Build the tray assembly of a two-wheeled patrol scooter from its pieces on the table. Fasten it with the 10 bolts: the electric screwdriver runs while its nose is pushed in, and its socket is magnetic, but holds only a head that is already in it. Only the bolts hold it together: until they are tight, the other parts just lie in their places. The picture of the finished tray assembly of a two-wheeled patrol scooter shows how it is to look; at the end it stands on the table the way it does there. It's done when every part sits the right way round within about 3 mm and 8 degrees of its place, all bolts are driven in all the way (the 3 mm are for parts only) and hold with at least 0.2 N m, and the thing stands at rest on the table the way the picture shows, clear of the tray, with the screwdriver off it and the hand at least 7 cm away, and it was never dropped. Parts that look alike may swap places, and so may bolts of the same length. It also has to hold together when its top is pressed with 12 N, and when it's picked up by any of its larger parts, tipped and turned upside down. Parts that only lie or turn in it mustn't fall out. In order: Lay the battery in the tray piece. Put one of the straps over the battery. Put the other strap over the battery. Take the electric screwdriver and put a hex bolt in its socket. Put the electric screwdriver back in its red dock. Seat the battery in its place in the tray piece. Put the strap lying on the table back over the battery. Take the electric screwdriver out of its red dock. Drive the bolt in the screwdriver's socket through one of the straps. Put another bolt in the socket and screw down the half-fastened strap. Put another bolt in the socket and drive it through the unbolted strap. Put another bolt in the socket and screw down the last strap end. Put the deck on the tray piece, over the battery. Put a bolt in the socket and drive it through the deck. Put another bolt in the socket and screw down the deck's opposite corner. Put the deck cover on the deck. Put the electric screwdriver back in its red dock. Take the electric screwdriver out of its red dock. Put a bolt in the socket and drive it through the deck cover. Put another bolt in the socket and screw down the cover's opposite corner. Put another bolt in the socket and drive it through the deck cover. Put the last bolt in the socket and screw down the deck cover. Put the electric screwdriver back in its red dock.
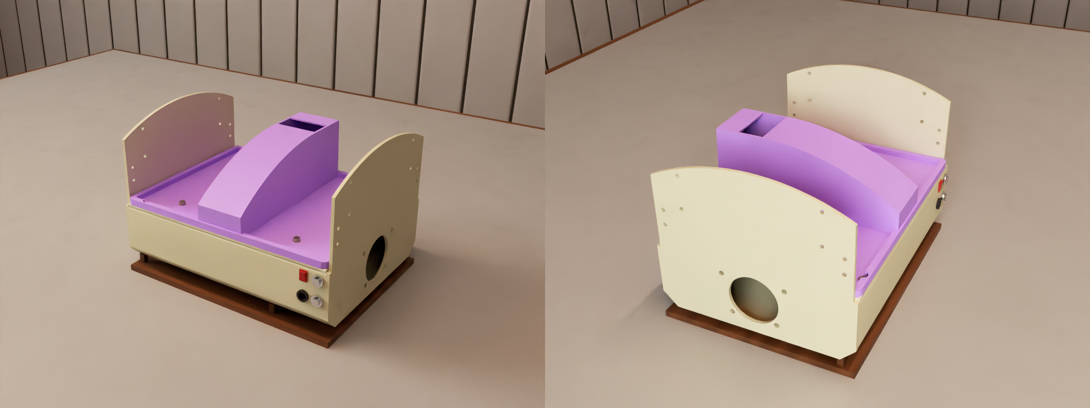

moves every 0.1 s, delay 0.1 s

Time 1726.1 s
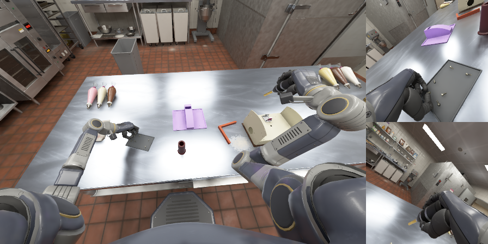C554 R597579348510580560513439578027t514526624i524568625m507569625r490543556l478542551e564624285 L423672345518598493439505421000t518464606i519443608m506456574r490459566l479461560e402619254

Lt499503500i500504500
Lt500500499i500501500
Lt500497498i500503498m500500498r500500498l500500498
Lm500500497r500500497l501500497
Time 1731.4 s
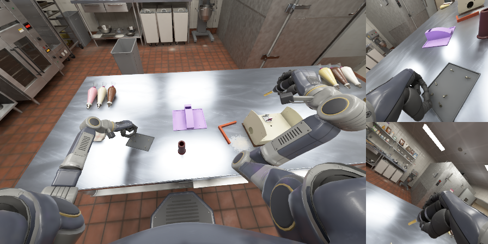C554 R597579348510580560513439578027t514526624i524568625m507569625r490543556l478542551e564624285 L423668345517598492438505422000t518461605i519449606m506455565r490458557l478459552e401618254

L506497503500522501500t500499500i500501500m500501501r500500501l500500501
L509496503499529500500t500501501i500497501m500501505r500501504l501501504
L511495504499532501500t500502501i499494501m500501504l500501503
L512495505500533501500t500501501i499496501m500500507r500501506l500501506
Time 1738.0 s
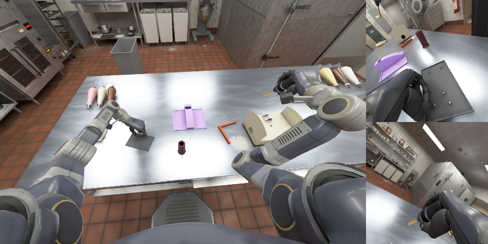C554 R597579348510580560513439578027t514526624i524568625m507569625r490543556l478542551e564624285 L433672345503598482400505508000t518462605i520449607m507456566r490459559l479460553e410603287

Ll500499499
Lr500499499
hold
hold
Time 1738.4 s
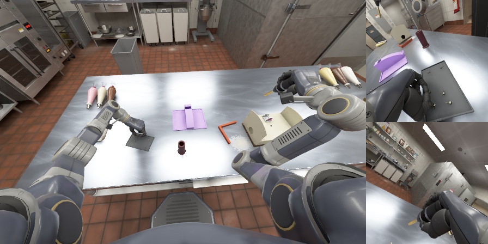C554 R597579348510580560513439578027t514526624i524568625m506569625r490543556l478542551e564624285 L433672345503598482400505508000t518462605i520449607m507455565r490458557l479459552e410603287

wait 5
L500499498
L500494498
L499490498
L499489498
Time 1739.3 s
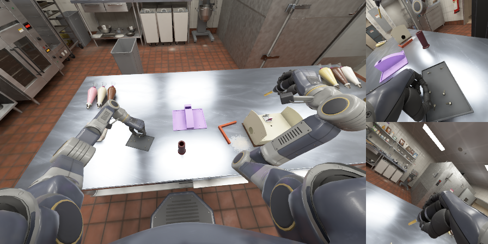C554 R597579347510580560513440579027t514526624i524568625m506569625r490543556l478542551e564624285 L433670344503598482400505508000t518462605i520449608m507455565r490458557l479459552e409603286

L499492498
hold
L500498499
hold
hold
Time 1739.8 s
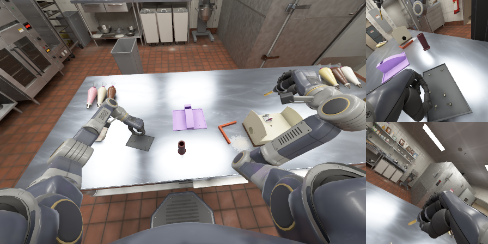C554 R597579347510580560513439578027t514526624i524568625m506569625r490543556l478542551e564624285 L433668344504598482400505508000t518462605i520449608m507455565r490458557l479459552e408602286

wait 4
Rt503531488
hold
hold
hold
Rt504531488
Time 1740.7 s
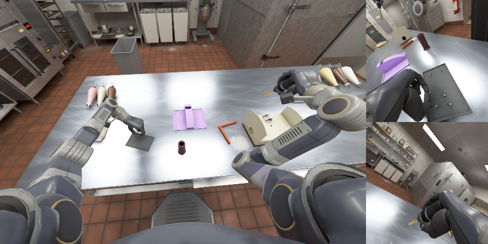C554 R597579347510580560513439578027t514526624i524568625m506569625r490543556l478542551e564624285 L433668344504598482400505508000t518462605i520449608m507455565r490458557l479459552e408602286

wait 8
Lt501496499
hold
hold
Ri498485495
R499499499 L500499499500499500500
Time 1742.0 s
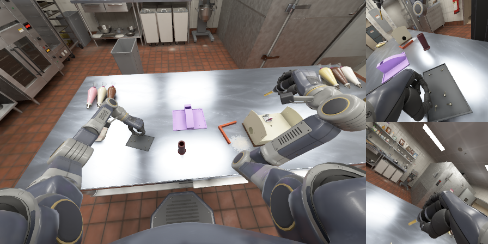C554 R597579347510580560513439578027t514526624i524568625m506569625r490543556l478542551e564624285 L433668344504598482400505508000t518462606i520449608m507455565r490458557l479459552e408602286

R492500506499500500500 L503496501496494501500
R483502514498500500500 L505491504490488501500
R474502522497500501500 L508485508484481500500
R468501528496500501500 L511481509481475498500
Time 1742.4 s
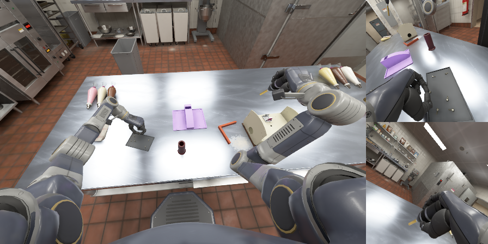C554 R590580354509582557514442580027t514526624i524568625m506569625r490543556l478542551e561624286 L435664346507595468401504489000t518462606i520449608m507455565r490458557l479459552e410600290

R464500529495501501500 L512481509479474496500e508489513
R463501528495501501500 L512481508479473495500
R463502527496500501500 L511481508480473493500
R462503526496500501500 L511482508481473490500
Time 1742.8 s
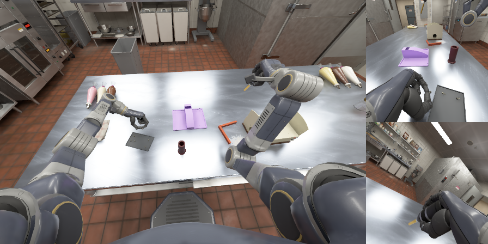C554 R574581367508586550515449585027t514526624i524568625m506569625r490543556l478542551e555621291 L442655350533579448414502449000t518462606i520449608m507455565r490458557l479459552e412597292

R460505522495500501500 L514483508482473487500
R459506517495500501500 L517484507484473485500
R457504511494501501500 L521486507486473484500
R455502505494501501500 L524488507487473482500e500528471
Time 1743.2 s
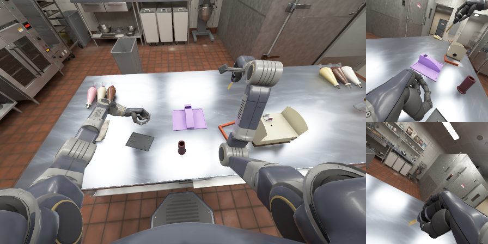C554 R555585375508590542517457589027t514526624i524568625m506569625r490543556l478542551e548618294 L451647354569554452442501418000t518461606i520449608m507455565r490458557l479459552e410606284

R455502502494500502500 L526489507489474480500
R455504500493500502500 L528490507491474479500
R454504499493500501500 L531491508493473478500
R453503497494500501500t505531488 L534490509496473477500
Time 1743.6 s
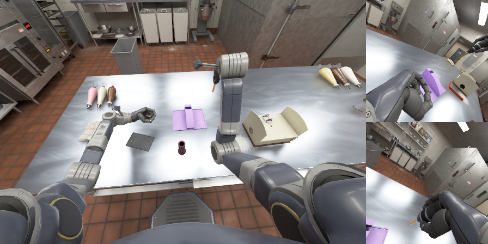C554 R534588376506594533518467593027t514526624i524568625m506569625r490543556l478542551e540614297 L464642359596521480480501402000t518461606i520449608m507455565r490458557l479459552e416622268

R453503495494501502500 L535489509499474477500
R454504494493501502500 L534489508500475477500
R456505491493500501500t504531488i497485495 L530488505502477480500
R457505489494500502500 L525488502503481485500
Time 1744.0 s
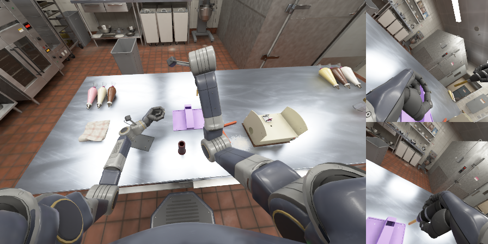C554 R513590373504597523519477595027t515527624i524568625m506569625r490543556l478542551e530610298 L478636365598487517518501402000t518461606i520449608m507455565r490458557l479459552e433633254

R457504488494500502500 L516489500502488491500
R457504487493500501500 L507489499
R456503486493500501500 L502492499
R456503486494501502500 L501497499500500500500
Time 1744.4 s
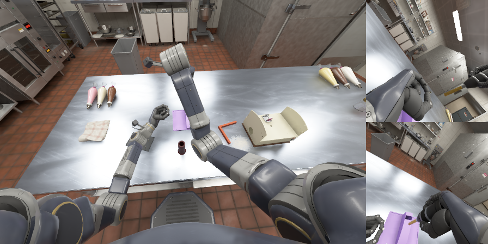C554 R494593367502599512520487597027t515527624i523568625m506569625r490543556l478542551e520605297 L482631366594479527528500404000t518461606i520449608m507455565r490458557l479459552e438635250

R464503488495501502500
R475502491496500501500 L502499498
R487500495
hold
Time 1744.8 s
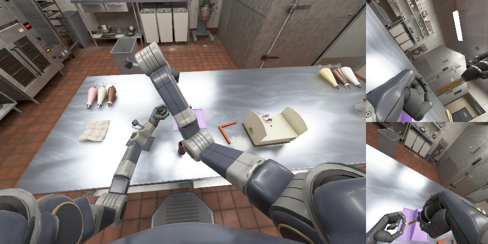C554 R481595363501600506521494598027t515527624i523568625m506569625r490543556l478542551e514601296 L482631366594479527528500404000t518461606i520449608m507455565r490458557l479459552e438635250

hold
Rt503531488
hold
hold
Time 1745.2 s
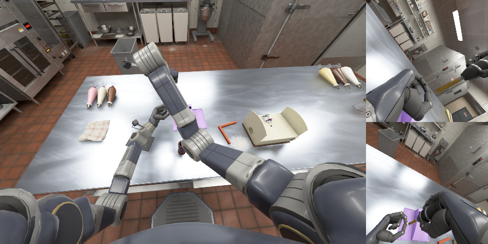C554 R481595363501600507521493598027t514527624i523568625m506569625r490543556l478542551e514601296 L482631366594479527528500404000t518461606i520449608m507455565r490458557l479459552e438635250

hold
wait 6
Li500503499
hold
hold
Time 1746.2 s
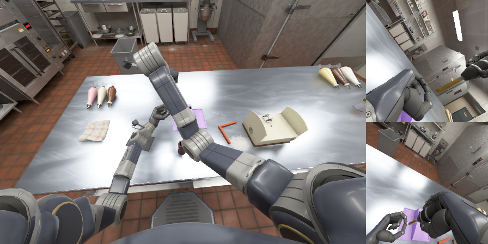C554 R481595363501600507521493598027t514527624i523568625m506569625r490543556l478542551e514601296 L482631366594479527528500404000t518461606i519449608m507455565r490458557l479459552e438635250

Lt500496497
hold
hold
hold
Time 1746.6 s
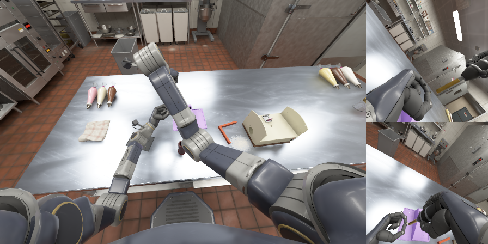C554 R481595363501600507521493598027t514527624i523568625m506569625r490543556l478542551e514601296 L482631366594479527528500404000t518462606i519449608m507455565r490458557l479459552e438635250

Lt501496498
hold
hold
hold
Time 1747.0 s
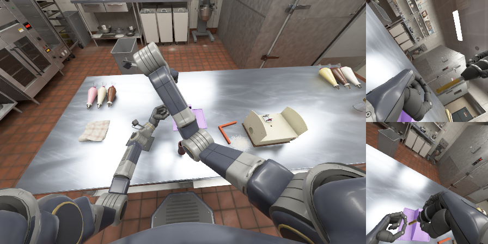C554 R481595363501600507521493598027t514527624i523568625m506569625r490543556l478542551e514601296 L482631366594479527528500404000t518462606i519449608m507455565r490458557l479459552e438635250

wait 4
Rt505531488
hold
hold
L502498497500500499500
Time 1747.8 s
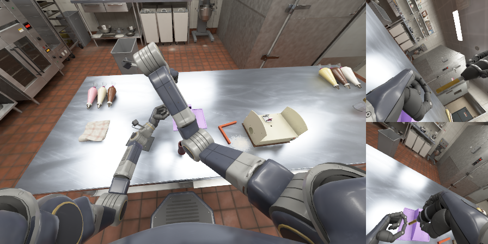C554 R481595363501600507521493598027t514527624i523568625m506569625r490543556l478542551e514601296 L482631366594479527528500404000t518462606i519449608m507455565r490458557l479459552e438635250

L504495495500500498500
L504494494
L503495496
Rt504531488 L502496498
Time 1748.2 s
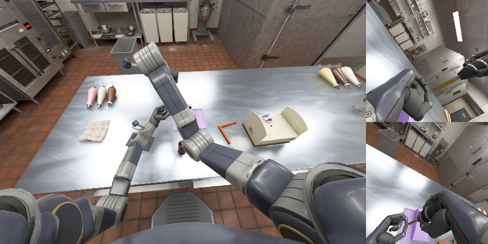C554 R481595363501600507521493598027t514527624i523568625m506569625r490543556l478542551e514601296 L483629364593477527528500404000t518462606i519449608m507455565r490458557l479459552e439635248

hold
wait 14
L500499500
L499498500500500499500
L499497500
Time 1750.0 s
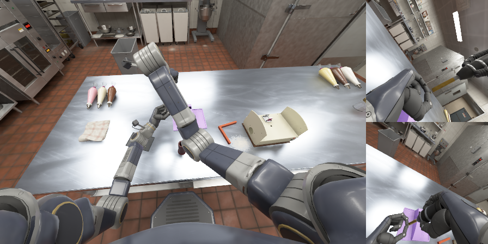C554 R481595363501600507521493598027t514527624i523568625m506569625r490543556l478542551e514601296 L483629365593477527528500404000t518462606i519449608m507455565r490458557l479459552e439635248

L500496499
L501495498
L501495498
L501495499
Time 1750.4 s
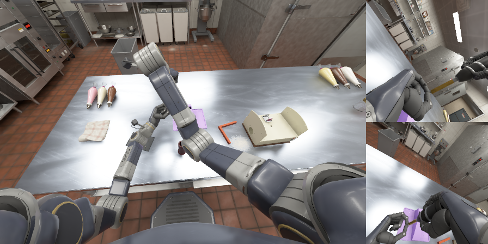C554 R481595363501600507521493598027t514527624i523568625m506569625r490543556l478542551e514601296 L483627365593476527528499404000t518462606i519449608m507455565r490458557l479459552e439635248

Rt503531488 L501496499t500496497
L501496500
Rm500486494 L501496500
hold
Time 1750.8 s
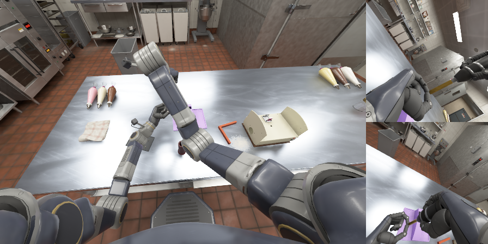C554 R481594363501600507521493598027t513527624i523568625m506569625r490543556l478542551e514601296 L483626365593477527528499404000t518462606i519449608m507455565r490458557l479459552e439635248

hold
L501500499
Rt505530488 L501504499
L501506499
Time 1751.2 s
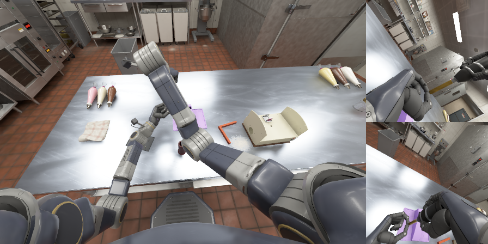C554 R481594363501600507521493598027t513527624i523568625m506569625r490543556l478542551e514601296 L483627365593476527528499404000t518462606i519449608m507455565r490458557l479459552e439635249

L501507498
L500505498
hold
L501500499t500497500i500503498
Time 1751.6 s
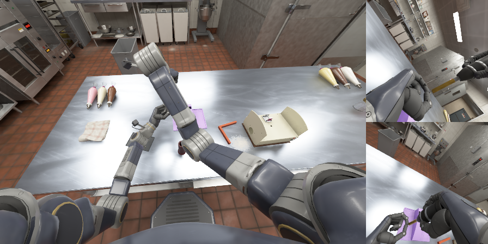C554 R481595363501600507521493598027t514527624i523568625m506569625r490543556l478542551e514601296 L483629365593476527528499404000t518460605i519450608m507455565r490458557l479459552e439635248

hold
Li501503498
hold
hold
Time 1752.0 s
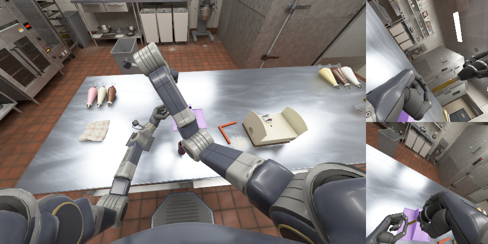C554 R481595363501600507521493598027t514527624i523568625m506569625r490543556l478542551e514601296 L483629365593476527528499404000t518460606i520450608m507455565r490458557l479459552e439635249

L500500499i500502498
L500501499t500498499m500500501r500500501l500500501e495500502
L500504499
L500505499m500501502r500500502
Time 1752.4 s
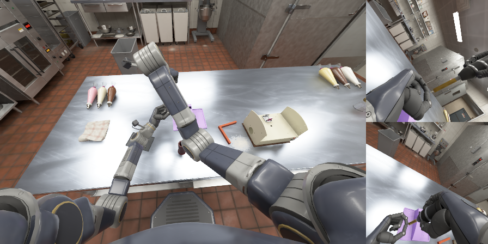C554 R481594363501600507521493598027t514527624i523568625m506569625r490543556l478542551e514601296 L483630365593477528528499404000t517459605i519449608m507455565r490458558l478459553e438635249

Lt501499500l501501501
L501500498
hold
L501499499m500500501r500501501l500500501
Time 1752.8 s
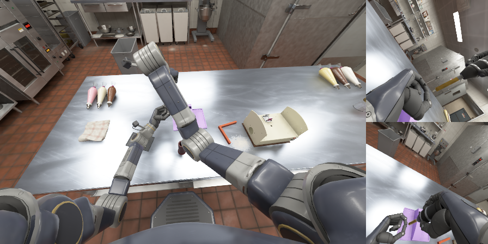C554 R481594363501600507521493598027t514527624i523568625m506569625r490543556l478542551e514601296 L483631365593477527528499404000t517459605i519449608m507456567r490458559l479460554e438635249

hold
hold
hold
hold
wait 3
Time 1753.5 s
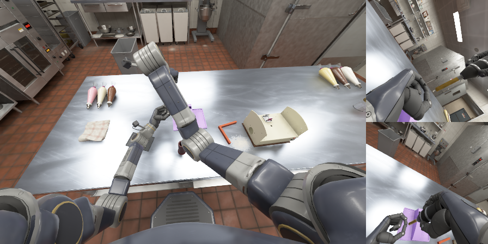C554 R481594363501600507521493598027t514527624i523568625m506569625r490543556l478542551e514601296 L483631365593476527528499404000t517459605i519449608m507457567r490459560l479460554e438635249

hold
hold
hold
hold
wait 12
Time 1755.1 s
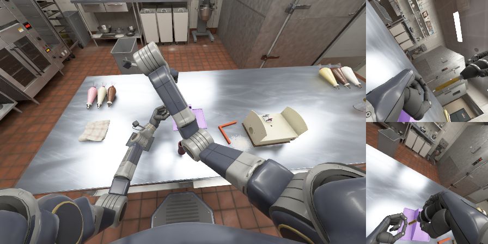C554 R481594363501600507521493598027t514527624i523568625m506569625r490543556l478542551e514601296 L483631365593476527528499404000t517459605i519449608m507457567r490459560l479460554e438635249

hold
hold
hold
hold
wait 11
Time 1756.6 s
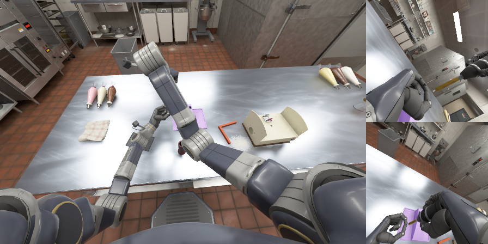C554 R481594363501600507521493598027t514527624i523568625m506569625r490543556l478542551e514601296 L483631365593476527528499404000t517459605i519449608m507457567r490459560l479460554e438635249

hold
hold
hold
hold
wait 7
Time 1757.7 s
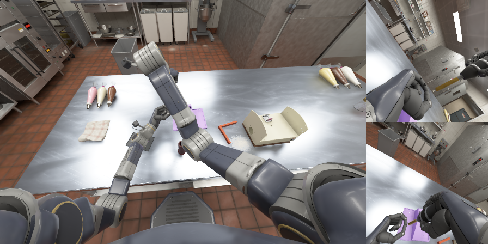C554 R481594363501600507521493598027t514527624i523568625m506569625r490543556l478542551e514601296 L483631365593476527528499404000t517459605i519449608m507457567r490459560l479460554e438635249

hold
R504499500 L499499497499499503500
R514499503 L493498494497497509500
R524499506 L487497491496496514500i500502499m500500501
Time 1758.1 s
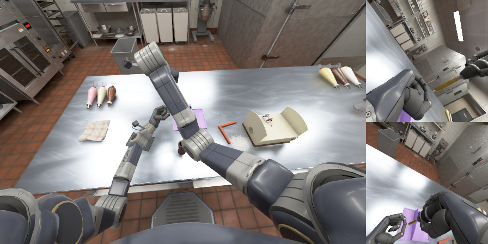C554 R484595364501600507521493598027t514527624i523568625m506569625r490543556l478542551e515602296 L482631364594483530530499405000t517459605i519449608m507457567r490459560l479460555e439635246

R529499508 L483495490494495518500t500501500i500499499m500500502r500500502l500500502
R529499509 L482495490493494520500t500503501i499495500m499500505l500500503
R529499508 L481496489493493520500t500505501i499493500m499500505r500500502l500500503
R531498508500501500500 L480497488492493521500t500506501i499492500m500500505r500500502
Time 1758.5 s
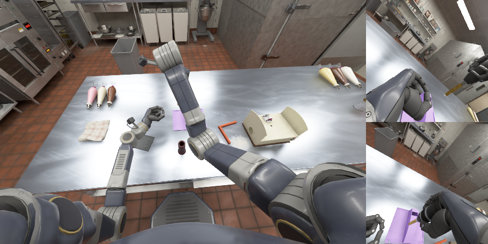C554 R496595369501600507521493598027t514527624i523568625m506569625r490543556l478542551e521604298 L473630360591513539539499408000t517462606i519445608m506457572r490459562l478460557e441636238

R532497510 L479497489491493521500m500500502r500500502l500500502
R536497510 L480497490490493520500r500500502
R541497509 L481498490491494518500r500500502l500501501
R546496507 L486498492494496513500r500501502
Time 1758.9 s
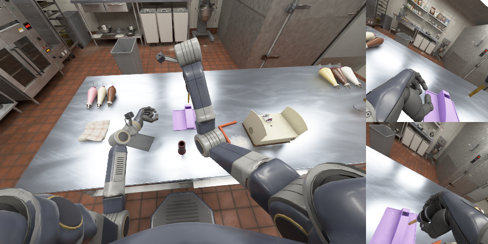C554 R512594373501600506522494597027t514527624i523568625m506569625r490543556l478542551e528605301 L464631356578544543549500413003t517466606i518440607m506457574r490459565l478460559e444636237

R547496505 L494499496497498506500
R547496503500501500500
R546496501
R547496500 L501499499
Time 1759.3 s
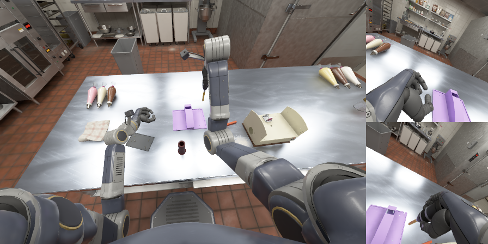C554 R533593376500600506523494597027t514527624i523568625m506569625r490543556l478542551e536607303 L462631355575550544550500414003t517466606i518440608m506457574r490460566l478461559e443636237

R548498500
R548499501
R547498502
R547498501
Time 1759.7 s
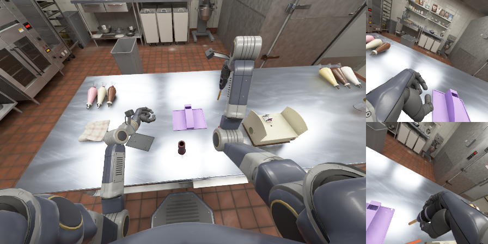C554 R554593377500600506523494597027t514527624i523568625m506569625r490543556l478542551e545607305 L462631355575550543550500413003t517466606i518440608m506457574r490460566l478461559e443636237

R546500499500501500500
R546500498
R546499499
R546498499
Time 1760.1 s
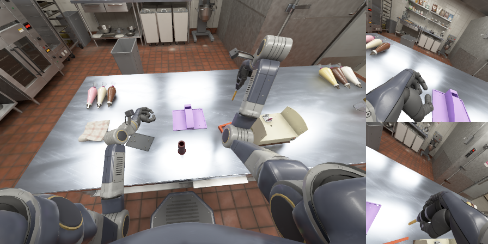C554 R575594377500600506523494597027t514527624i523568625m506569625r490543556l478542551e555606306 L462631355575550543550500413003t517466606i518440608m506457574r490460566l478461559e443636237

R546497498
R545497497
R545497496501501499500
R545498496
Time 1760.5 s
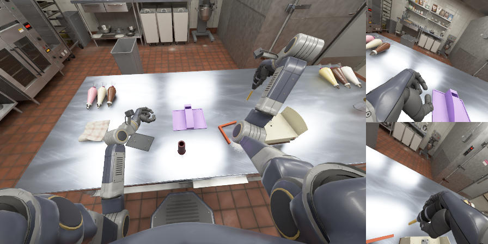C554 R596593377501600506524494597027t514527624i523568625m506569625r490543556l478542551e564603307 L462631355575550543550500413003t517466606i518440608m506457574r490460566l478461559e443636237

R544498496500501500500
R543498496
R545498496
R547497497
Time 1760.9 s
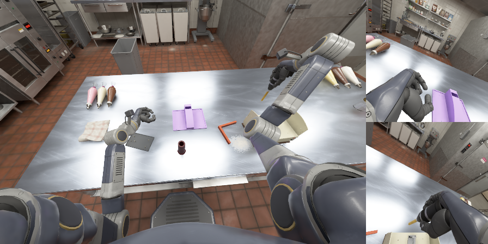C554 R616594376500600506524494597026t514527624i523568625m506569625r490543556l478542551e575598307 L462631355575550543550500413003t517466606i518440608m506457574r490460566l478461559e443636237

R547497499
R545496499
R543496498501501499500
R540500497
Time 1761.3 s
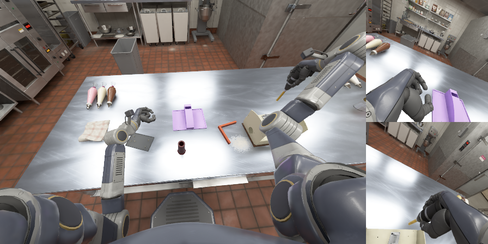C554 R637593376500600506525494597026t514527624i523568625m506569625r490543556l478542551e586589307 L462631355575550543550500413003t517466606i518440608m506457574r490460566l478461559e442636237

R535508497
R527517497
R516524497
R506528498
